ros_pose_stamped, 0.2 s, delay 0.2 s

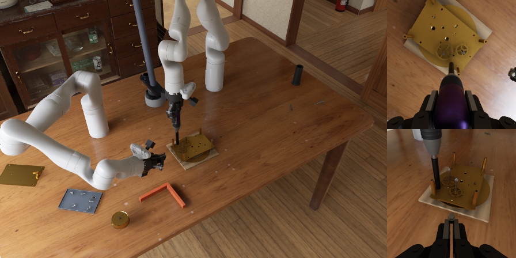R 431 -196 87, -30 82 -49, 94 34 0, 3. L 349 -71 195, 0 0 -100, 59 -81 0, 34. Camera 1343 -610 1194, -61 39 -69, 53 85 0
right_pose: {position: {x: 0.4313, y: -0.1962, z: 0.0871}, orientation: {x: -0.494, y: -0.708, z: -0.291, w: 0.413}}
right_gripper: {position: 0.0028}
left_pose: {position: {x: 0.3491, y: -0.0713, z: 0.1954}, orientation: {x: -0.951, y: -0.311, z: 0.000, w: 0.001}}
left_gripper: {position: 0.0335}

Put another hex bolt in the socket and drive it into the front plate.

right_pose: {position: {x: 0.4314, y: -0.1961, z: 0.0870}, orientation: {x: -0.494, y: -0.708, z: -0.291, w: 0.413}}
right_gripper: {position: 0.0000}
left_pose: {position: {x: 0.3470, y: -0.0708, z: 0.2134}, orientation: {x: -0.951, y: -0.310, z: 0.002, w: -0.003}}
left_gripper: {position: 0.0000}
